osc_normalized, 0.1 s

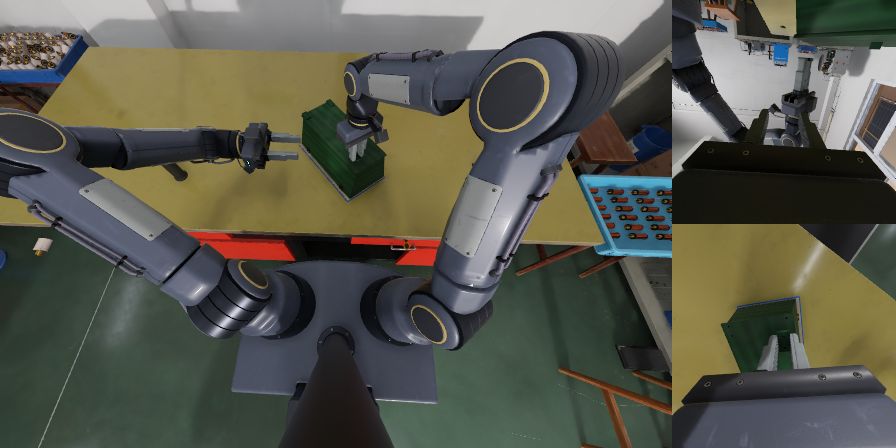R 476 -34 947, -1 0 -100, -58 81 0, 17. L 430 130 1017, 0 -100 -1, 100 0 0, 43. Base. Camera 31 4 1470, 39 2 -92, 5 -100 0

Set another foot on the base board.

[0.004, 0.019, -0.036, 0.002, -0.008, 0.022, 1.00, 0.000, 0.000, 0.000, 0.000, 0.000, 0.000, 0.22, 0.000, 0.000, 0.000]
